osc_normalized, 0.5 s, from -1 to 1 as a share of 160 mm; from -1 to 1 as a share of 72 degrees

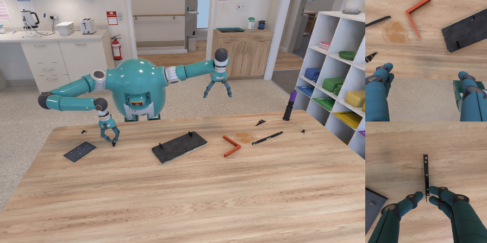R 406 -152 800, 1 8 -100, 3 100 8, 11, tips 0 -15 146, 12 13 146, -12 13 146. L 345 480 1019, 0 0 -100, 0 -100 0, 126, tips 0 75 145, 12 -74 147, -12 -74 147. Base. Camera 1455 122 1586, -83 11 -55, 13 99 0

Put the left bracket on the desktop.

[0.002, 0.008, -0.061, 0.000, 0.000, 0.000, 0.82, 0.000, 0.000, 0.000, 0.000, 0.000, 0.000, 0.000, 0.000, 0.000, 0.000, 0.000, 0.000, 0.000, 0.000, 0.000, -1.00, 0.000, 0.000, 0.000, 0.000, 0.000, 0.000, 0.000, 0.000, 0.000, 0.000, 0.000, 0.000]
